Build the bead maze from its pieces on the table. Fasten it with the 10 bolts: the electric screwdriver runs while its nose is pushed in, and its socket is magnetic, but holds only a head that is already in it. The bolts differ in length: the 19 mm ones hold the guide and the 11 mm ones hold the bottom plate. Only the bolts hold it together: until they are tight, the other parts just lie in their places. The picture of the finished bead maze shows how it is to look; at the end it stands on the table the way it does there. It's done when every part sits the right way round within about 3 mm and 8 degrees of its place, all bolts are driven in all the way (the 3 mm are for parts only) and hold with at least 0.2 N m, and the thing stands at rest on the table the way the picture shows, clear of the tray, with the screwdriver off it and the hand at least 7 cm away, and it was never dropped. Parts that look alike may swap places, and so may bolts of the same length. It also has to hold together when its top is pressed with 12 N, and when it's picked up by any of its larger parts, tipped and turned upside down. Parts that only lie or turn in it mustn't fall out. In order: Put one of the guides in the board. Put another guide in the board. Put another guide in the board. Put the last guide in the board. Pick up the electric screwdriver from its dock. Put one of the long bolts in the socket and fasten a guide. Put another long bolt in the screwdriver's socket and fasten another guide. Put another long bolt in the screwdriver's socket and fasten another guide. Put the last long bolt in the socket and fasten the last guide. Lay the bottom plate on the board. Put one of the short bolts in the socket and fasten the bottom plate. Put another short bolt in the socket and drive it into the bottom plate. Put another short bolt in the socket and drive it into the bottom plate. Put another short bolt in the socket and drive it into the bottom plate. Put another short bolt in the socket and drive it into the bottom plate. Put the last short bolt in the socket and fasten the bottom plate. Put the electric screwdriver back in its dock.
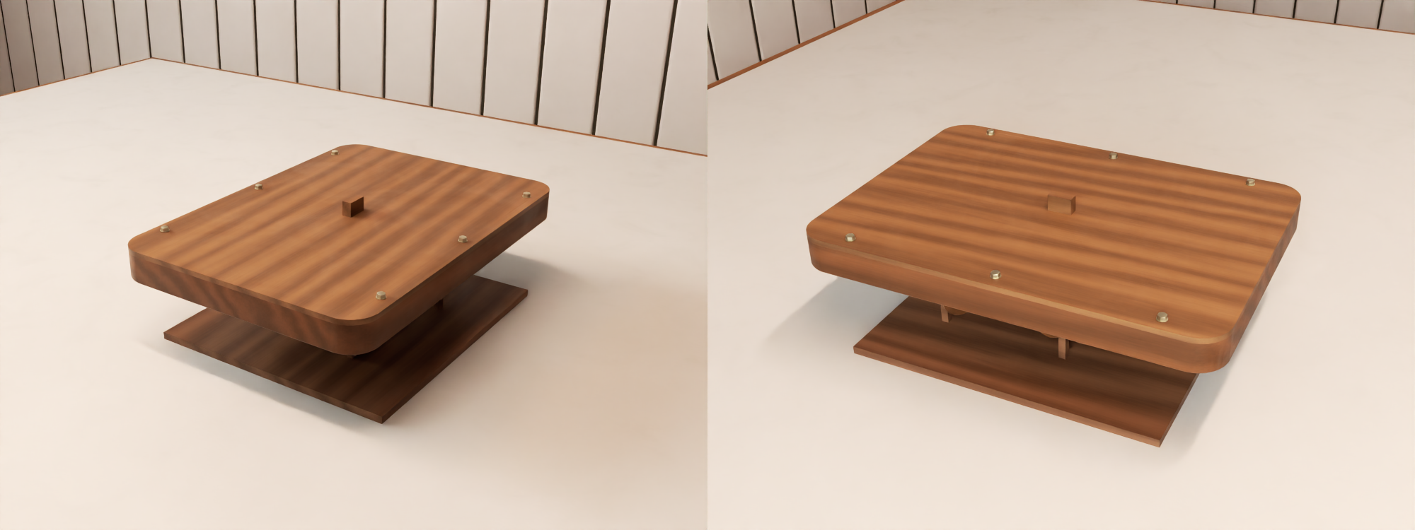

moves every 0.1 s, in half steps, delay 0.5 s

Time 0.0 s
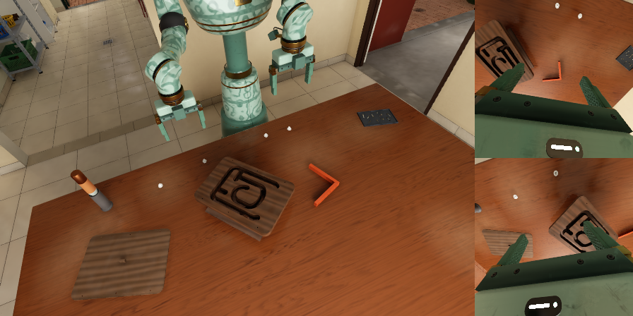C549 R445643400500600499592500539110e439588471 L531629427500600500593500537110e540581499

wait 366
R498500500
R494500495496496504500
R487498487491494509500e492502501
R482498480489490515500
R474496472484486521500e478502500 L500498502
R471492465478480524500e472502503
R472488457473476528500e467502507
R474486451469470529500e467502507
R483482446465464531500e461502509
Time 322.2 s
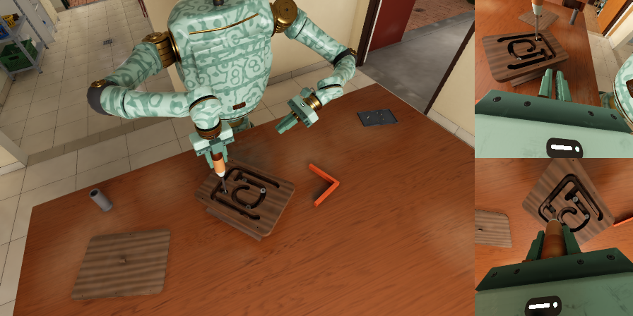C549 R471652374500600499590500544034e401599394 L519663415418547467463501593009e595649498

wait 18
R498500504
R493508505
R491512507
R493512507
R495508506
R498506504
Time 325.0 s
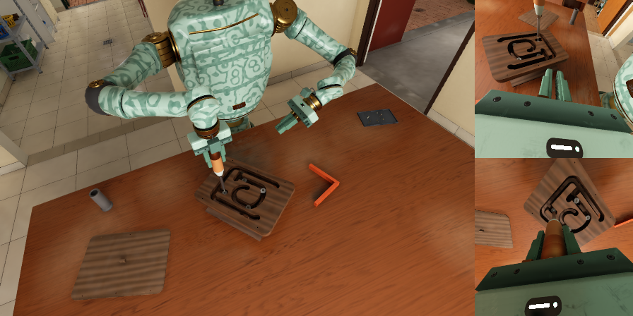C549 R470654375500600499590500544034e400600394 L519663415418547467463501593009e595649498

R500502500
R500502500
hold
R500502502
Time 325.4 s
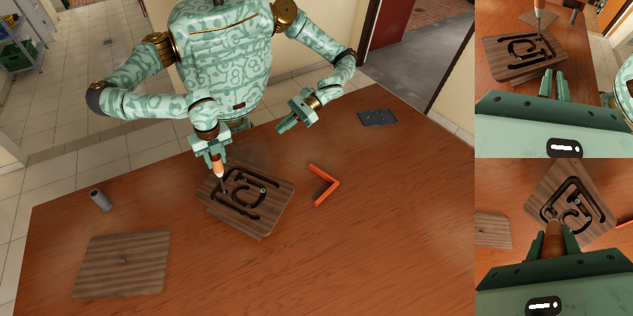C549 R470656375500600499590500544034e400601394 L519663415418547467463501593009e595649498

R500504500
R502502498
R504502496
R506502497
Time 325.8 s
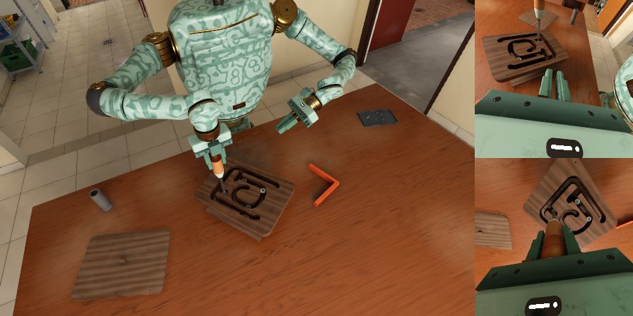C549 R470656375500600499590501544034e400601394 L519663415418547467463501593009e595649498

hold
R504502498
hold
hold
hold
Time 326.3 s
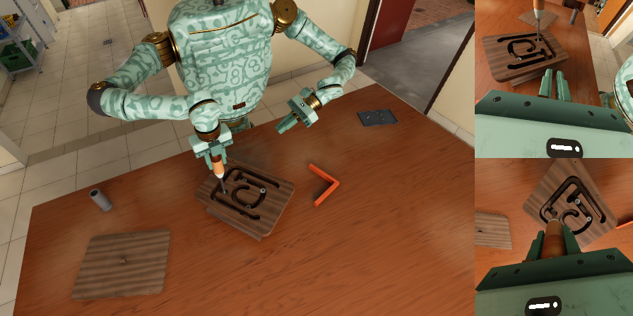C549 R470657375499600500590501544034e401601393 L519663415418547467463501593009e595649498

hold
hold
R500498500
R500490500
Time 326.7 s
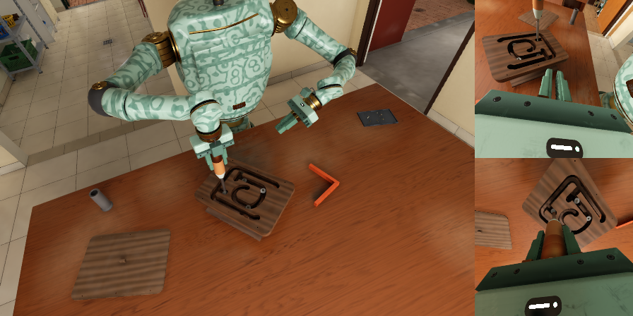C549 R471657375499600500590501544034e401601393 L519663415418547467463501593009e595649498

R500484500
R500476500
R500476500
R500476500
R500482502
hold
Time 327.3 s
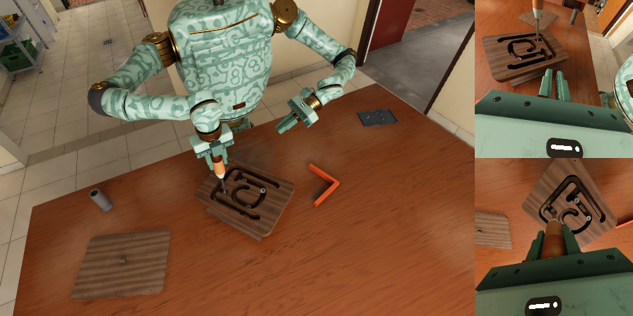C549 R471656374500600499590501544034e401600393 L519663415418547467463500593009e595650498

hold
hold
hold
hold
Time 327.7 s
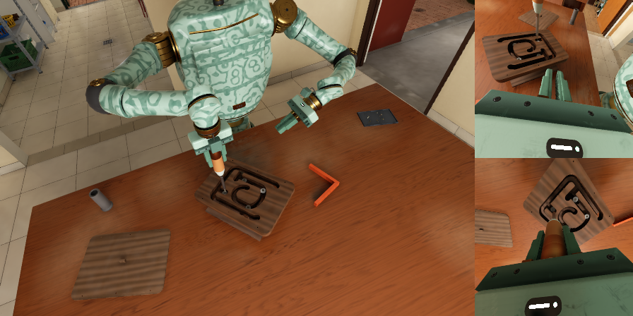C549 R471651374500600499590500544034e401598394 L519663415418547467463501593009e595649498

hold
hold
hold
hold
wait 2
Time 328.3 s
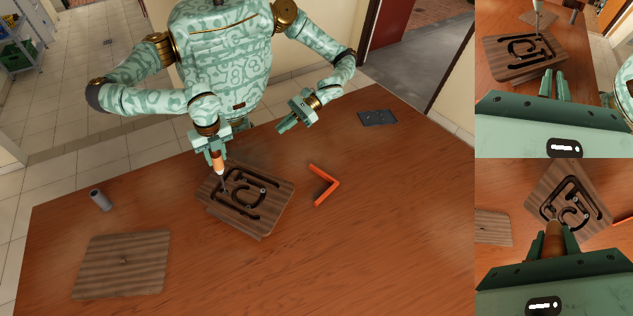C549 R471651374500600499590500544034e401598394 L519663415418547467463501593009e595649498

hold
hold
hold
hold
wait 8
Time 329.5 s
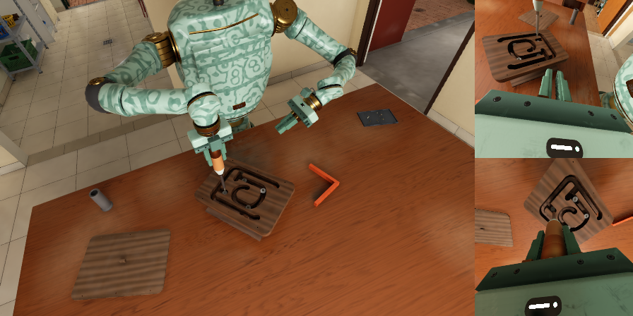C549 R471651374500600499590500544034e401598394 L519663415418547467463501593009e595649498

R498500502
R496508504
R493512505
R494510503
R496508502
R500508502
R502506502
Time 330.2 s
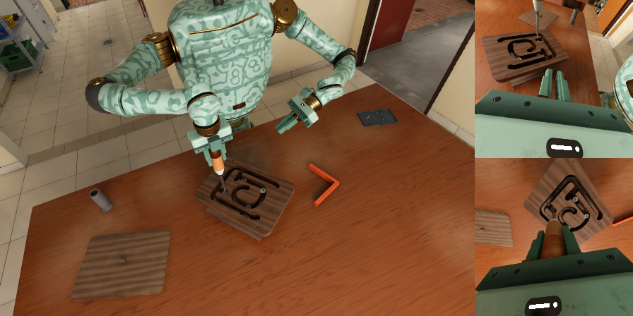C549 R471652374500600499590500544034e401598394 L519663415418547467463501593009e595649498

R502504502
R500502502
hold
R498500502
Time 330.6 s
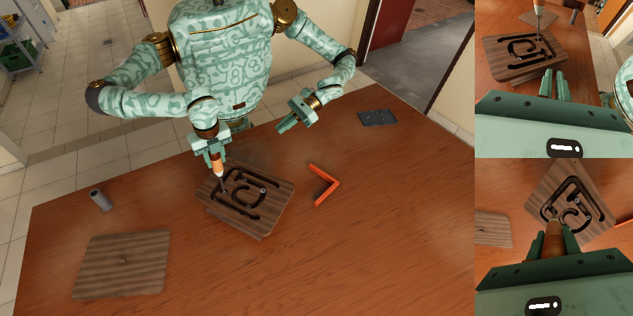C549 R470655375500600499590500544034e400600394 L519663415418547467463501593009e595649498

R500502502
R500502502
R500502502
R500502500
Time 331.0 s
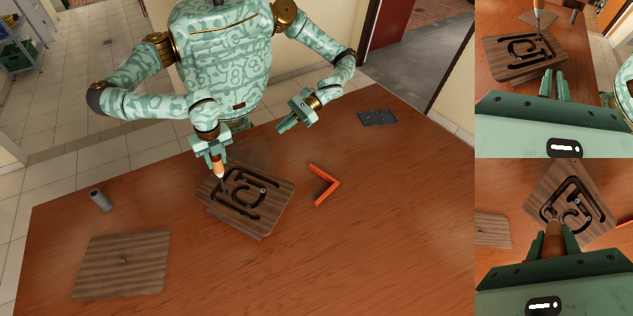C549 R470656375500600499590500544034e400601394 L519663415418547467463501593009e595649498

R502500500
R504496500
R504496498
hold
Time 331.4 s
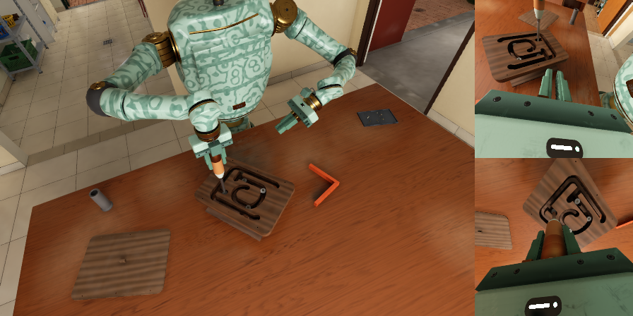C549 R470657375500600499590500544034e400601394 L519663415418547467463501593009e595649498

hold
R500496502
hold
hold
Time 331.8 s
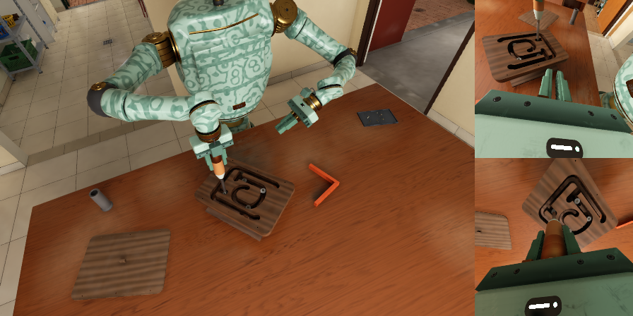C549 R471657375500600499590501544034e401601394 L519663415418547467463501593009e595649498

hold
hold
R500500500
R500504500
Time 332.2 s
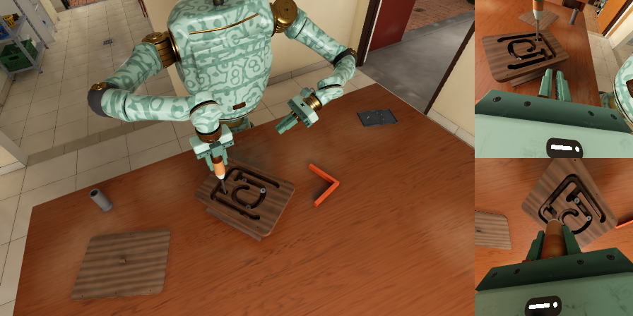C549 R471657375500600499590500544034e401601394 L519663415418547467463501593009e595649498

R500506502
R500506502
R500508502
R500508502
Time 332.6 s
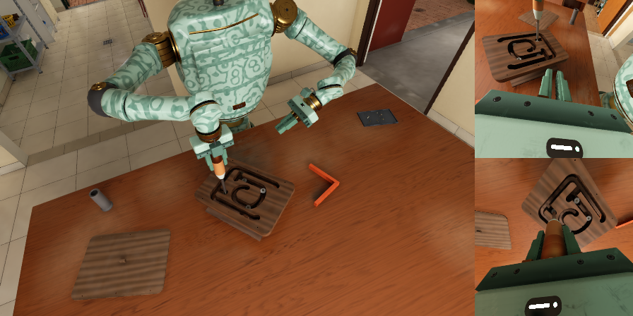C549 R471657375500600499590500544034e401601393 L519663415418547467463501593009e595649498

R500508502
hold
hold
R500506500
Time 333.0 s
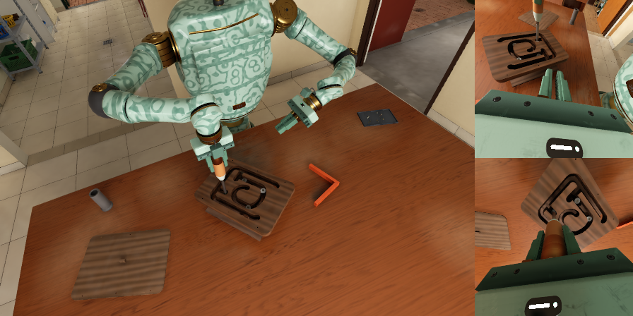C549 R471659375500600499590501544034e401603393 L519663415418547467463501593009e595649498

hold
hold
hold
hold
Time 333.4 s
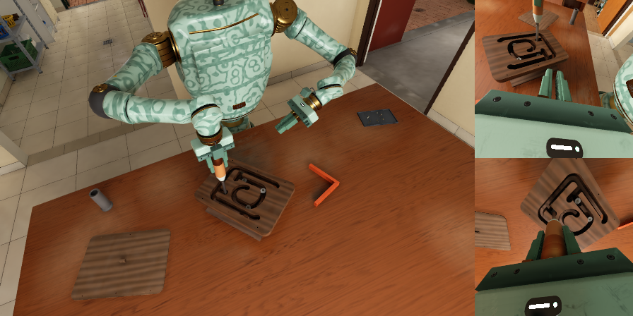C549 R471660375500600499590501544034e401603393 L519663415418547467463501593009e595649498

hold
R500506502e500494502
hold
R500506502
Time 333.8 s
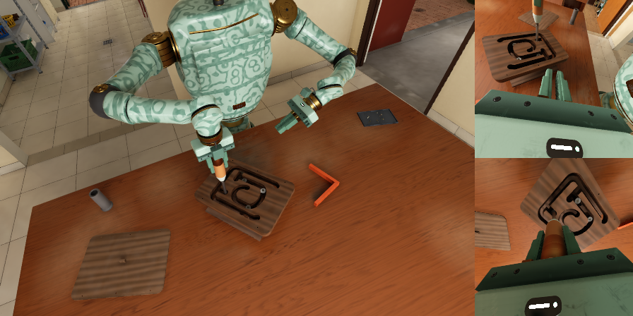C549 R471660375500600499590501544034e401603393 L519663415418547467463501593009e595650498

hold
hold
R498506502
R498508502
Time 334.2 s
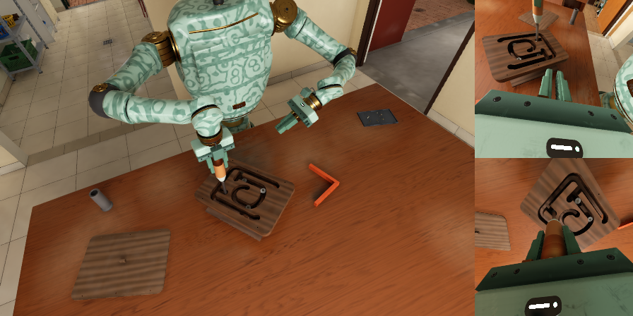C549 R471660375500600499590501544034e401602394 L519663415418547467463501593009e594649498

hold
hold
hold
hold
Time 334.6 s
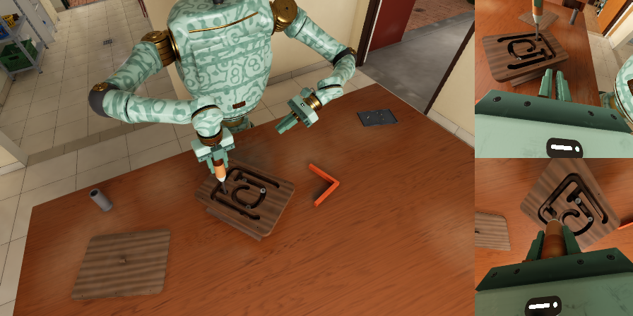C549 R471660375500600499590501544034e401602394 L519663415418547467463501593009e594649498

hold
R500508502
hold
hold
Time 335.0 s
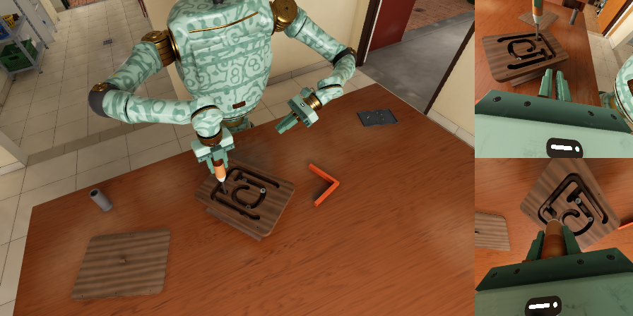C549 R471661375500600499590501544034e401602394 L519663415418547467463501593009e594649498

hold
R500508502
hold
hold
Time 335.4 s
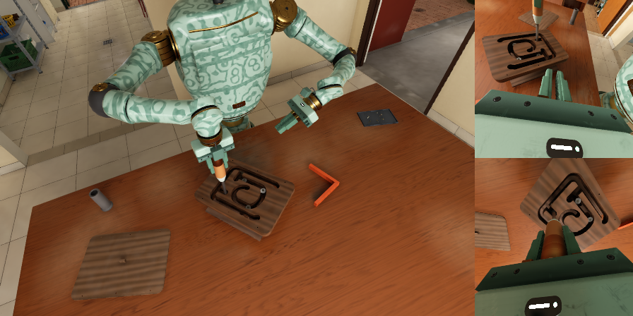C549 R471661375500600499590501544034e401602394 L519663415418547467463501593009e594649498

hold
R500508502
hold
hold
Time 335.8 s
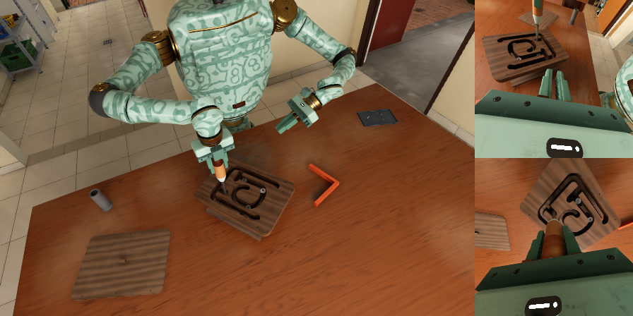C549 R471661375500600499590501544034e401602394 L519663415418547467463501593009e594649498

hold
R498508502
hold
hold
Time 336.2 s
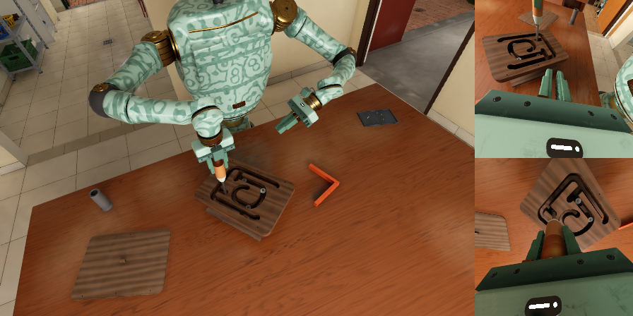C549 R471661375500600499590501544034e401602394 L519663415418547467463501593009e594649498

hold
R500508500
hold
R500508502
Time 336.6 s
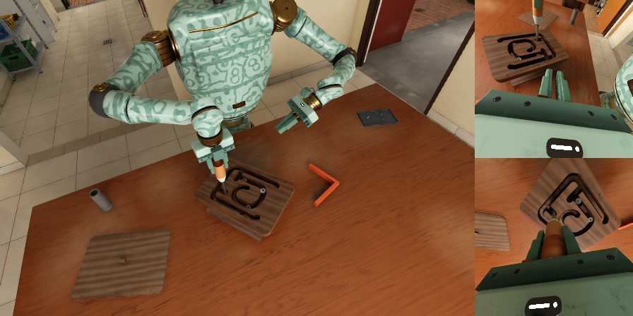C549 R471661375500600499590501544034e401603394 L519663415418547467463501593009e594649498

hold
hold
hold
hold
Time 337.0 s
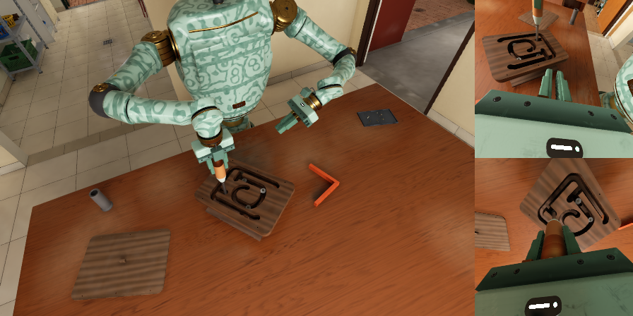C549 R471661374500600499590501544034e401603394 L519663415418547467463501593009e594649498

R500508502
hold
hold
hold
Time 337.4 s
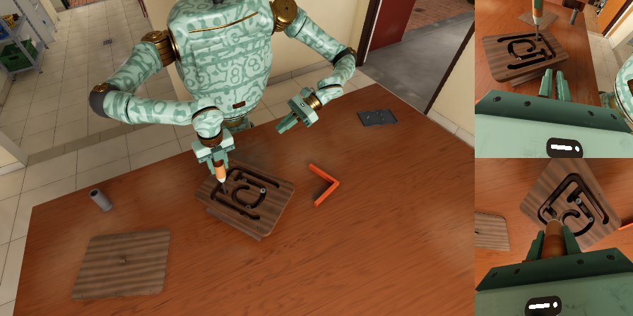C549 R471662375500600499590501544034e401603394 L519663415418547467463501593009e594649498

hold
hold
hold
Re500480500
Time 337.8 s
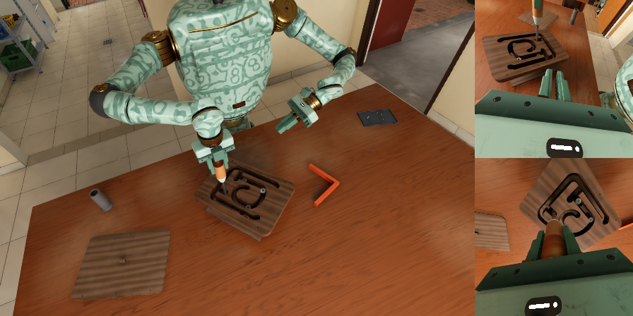C549 R471662375500600499590501544034e401603394 L519663415418547467463501593009e594649498

hold
R500506502
hold
R498508502
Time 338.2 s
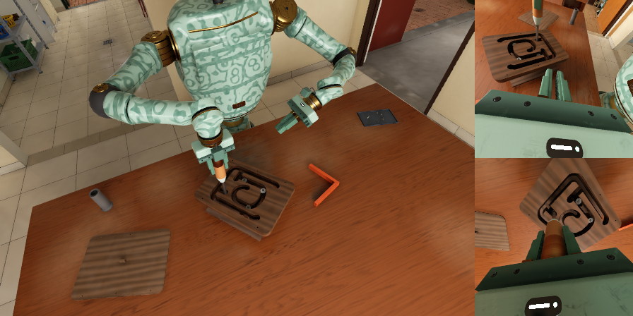C549 R471662375500600499589501545034e401603394 L519663415418547467463501593009e594649498

hold
hold
hold
hold
hold
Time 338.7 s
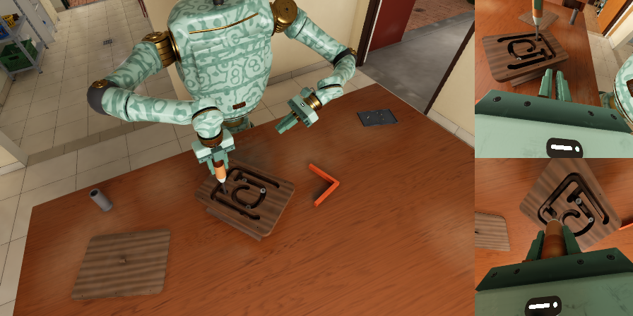C549 R471662375500600499590501544034e401600394 L519663415418547467463501593009e595649498

hold
R500508502
hold
hold
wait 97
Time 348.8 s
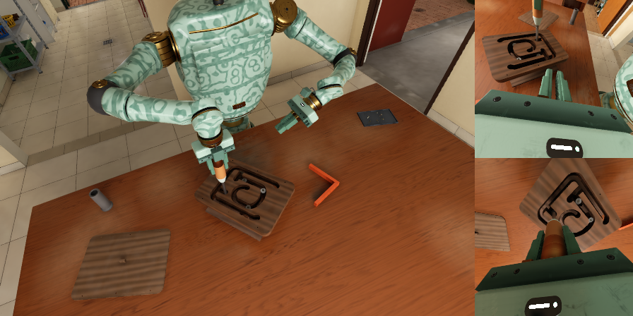C549 R471662375500600499590501544034e401600394 L519663415418547467463501593009e595649498

hold
hold
hold
hold
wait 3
